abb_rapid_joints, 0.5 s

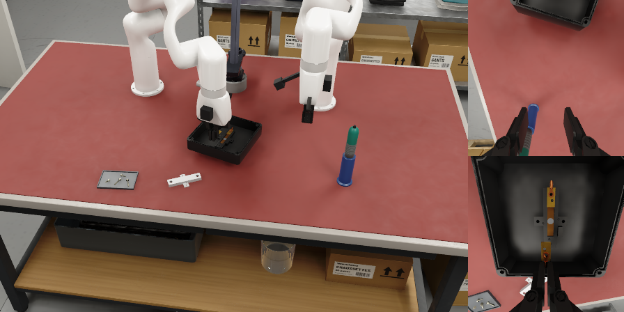R joints 47 16 -6 117 0 47 -122, 444 2 872, 1 -2 -100, 29 96 -2, 4. L joints 35 -21 -26 139 -10 60 -77, 427 287 972, 1 0 -100, -100 4 -1, 52. Camera 1718 255 1869, -76 -11 -64, -15 99 0
T_ROB_R: MoveAbsJ [46.6,15.7,-5.6,117.4,0.3,47.2,-122.0], vmax, fine, tool0;
T_ROB_R: g_MoveTo 3.5;
T_ROB_L: MoveAbsJ [34.9,-21.0,-26.1,138.6,-10.4,60.2,-77.0], vmax, fine, tool0;
T_ROB_L: g_MoveTo 52.0;

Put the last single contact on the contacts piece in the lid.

T_ROB_R: MoveAbsJ [49.0,19.1,-7.5,118.0,1.7,42.8,-122.2], vmax, fine, tool0;
T_ROB_R: g_MoveTo 0.3;
T_ROB_L: MoveAbsJ [36.5,-15.2,-40.0,125.3,-10.3,66.7,-120.9], vmax, fine, tool0;
